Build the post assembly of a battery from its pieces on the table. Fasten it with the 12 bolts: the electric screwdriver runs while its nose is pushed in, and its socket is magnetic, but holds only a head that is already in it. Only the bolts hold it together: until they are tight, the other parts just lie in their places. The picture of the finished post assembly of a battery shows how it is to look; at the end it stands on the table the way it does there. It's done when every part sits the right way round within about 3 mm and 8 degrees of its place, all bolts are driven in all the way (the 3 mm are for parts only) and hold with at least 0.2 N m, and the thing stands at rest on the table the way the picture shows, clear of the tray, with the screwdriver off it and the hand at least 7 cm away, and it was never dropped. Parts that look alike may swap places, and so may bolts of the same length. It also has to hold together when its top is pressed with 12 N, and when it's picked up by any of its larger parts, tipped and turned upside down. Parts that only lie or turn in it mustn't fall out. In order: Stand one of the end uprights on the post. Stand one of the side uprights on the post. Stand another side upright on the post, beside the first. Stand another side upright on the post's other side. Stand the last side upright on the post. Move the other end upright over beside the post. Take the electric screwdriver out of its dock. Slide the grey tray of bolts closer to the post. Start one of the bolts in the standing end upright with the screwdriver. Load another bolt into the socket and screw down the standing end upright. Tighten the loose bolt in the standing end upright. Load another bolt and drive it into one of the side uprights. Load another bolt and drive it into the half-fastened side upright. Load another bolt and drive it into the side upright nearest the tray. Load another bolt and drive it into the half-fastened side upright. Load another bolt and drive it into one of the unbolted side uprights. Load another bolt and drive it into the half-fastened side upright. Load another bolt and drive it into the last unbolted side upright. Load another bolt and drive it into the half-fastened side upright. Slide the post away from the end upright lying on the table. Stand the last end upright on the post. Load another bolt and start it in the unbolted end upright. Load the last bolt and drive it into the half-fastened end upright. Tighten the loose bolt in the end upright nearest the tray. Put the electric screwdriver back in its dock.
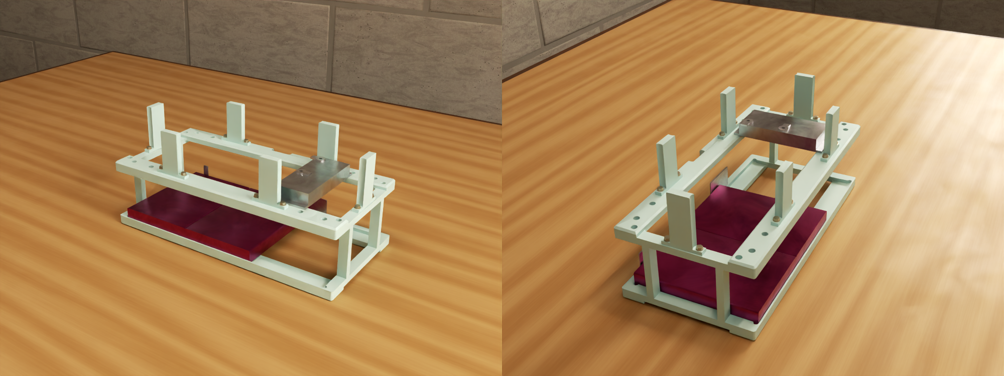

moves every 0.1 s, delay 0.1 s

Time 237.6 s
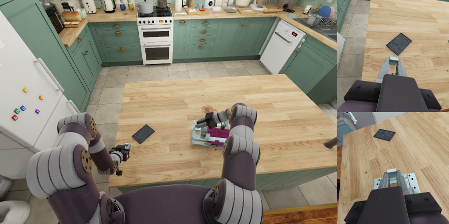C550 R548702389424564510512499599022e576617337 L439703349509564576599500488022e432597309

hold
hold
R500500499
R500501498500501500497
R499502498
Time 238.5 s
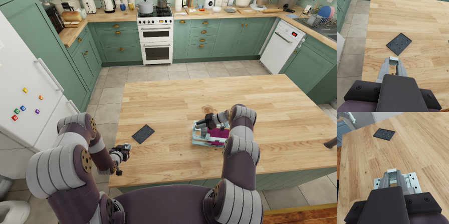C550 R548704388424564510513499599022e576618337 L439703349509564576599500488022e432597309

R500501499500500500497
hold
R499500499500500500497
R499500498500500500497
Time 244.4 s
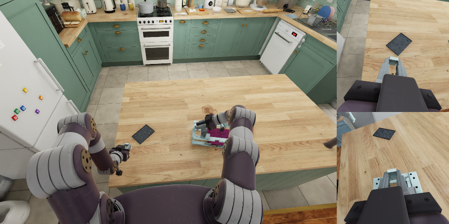C550 R548706388424564510513500599022e576619337 L439703348509564576599500488022e432597309

R503496499 L502500478
R508492498500500500540 L502500468
R514482497500501501540 L502500470
R518473496500502501540 L502501478
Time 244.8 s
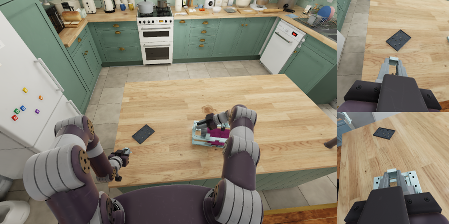C550 R550704388424564510513500599030e577618336 L440703340509565576599500488022e430598306

R518476495499509505513 L501501487
R513485495498519511500
R511492495497526513500
R512493495497528512500
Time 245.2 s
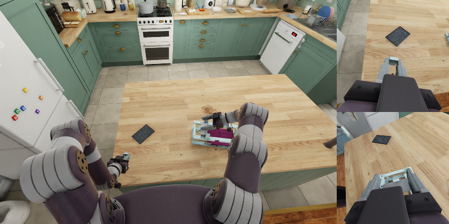C550 R557696387421558521528503596074e583610334 L441703334509564576599500488022e427600305

R513493495496529511500 L500499499
R514494494495529509500
R515496493494529507500
R516497492494529505500
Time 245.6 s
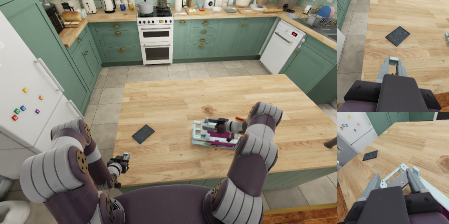C550 R563693385429548551565516575074e589604329 L441703334509564576599500488022e427599305

R517499491493528502500
R518501490492528500500
R519501489491527498500
R519501489491526496500
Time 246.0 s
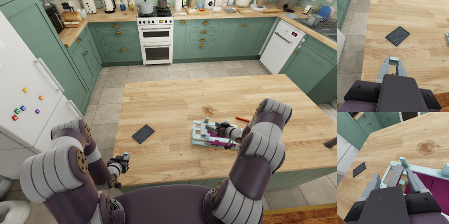C550 R570693381454552572589525538074e589596326 L441703334509564576599500488022e428600305

R520501488491525494500
R521501486491524493500
R521501486491524492500
R522502485490524491500
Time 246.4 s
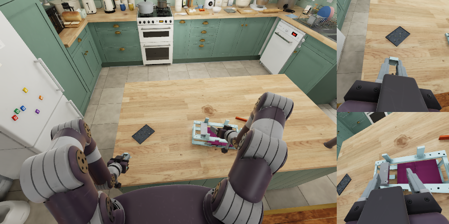C550 R580694376487564576598521499074e584589325 L441703334509564576599500488022e428599305

R522503484490524492500
R523504484491525493500
R521504483492525494500
R519504484494524495500
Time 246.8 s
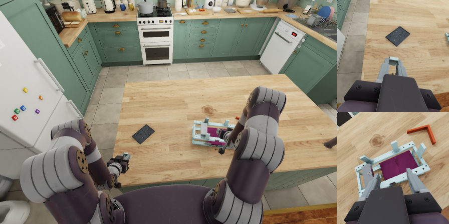C550 R590696369520574564592507462074e577584327 L441703334509564576599500488022e428599305

R514503488496519497500
R509502493497513499500
R505500497499507499500
hold
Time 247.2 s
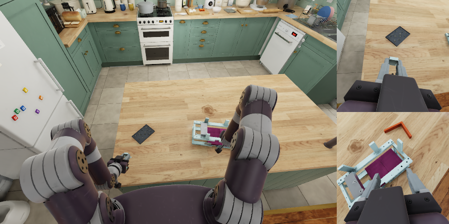C550 R596698363539577550578500438074e572584329 L441703334509564576599500488022e428599305

hold
hold
hold
B500499500
B500495500
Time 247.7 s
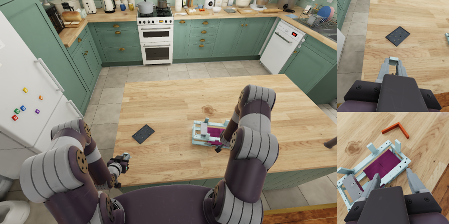C550 R597698363541577549577500436074e571585329 L441703334509564576599500488022e428599305

B500488500
B500481500
B500474500
B500467500
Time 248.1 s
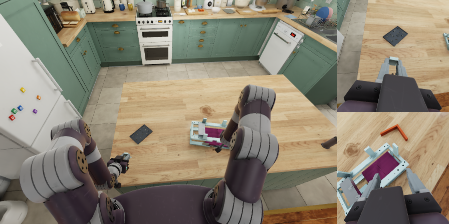C550 R597697363541577549577500436074e571585329 L442704334510564576599500488022e427599305

B500461500
B500455500
B500449500
B500445500
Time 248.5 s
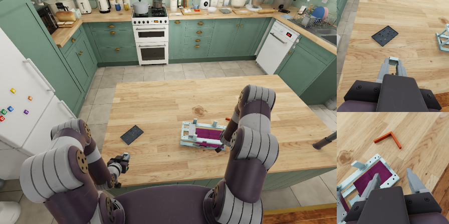C550 R597697363541577549577500436074e569585329 L441704334510564576599500488022e426599305

B500441500
B500436500
B501433500
B501431500
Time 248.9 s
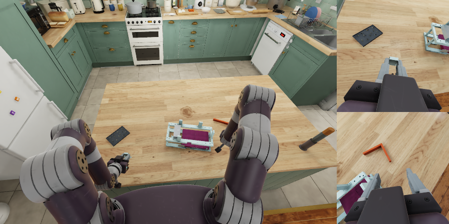C550 R597698363541577549577500436074e568585329 L441703334510564576599500488022e425599305

B500429500
B500428500
B500428500
B500428500
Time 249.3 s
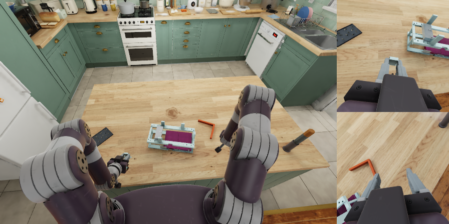C550 R597698363541577549577500436074e567585329 L441703334509564576599500488022e424599305

B500429500
B500430500
B500433500
B500437500
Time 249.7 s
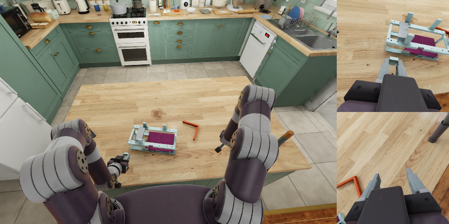C550 R597698363541577549577500436074e567585329 L441703334509564576599500488022e424599305

B500441500
B500445500
B501449500
B501455500
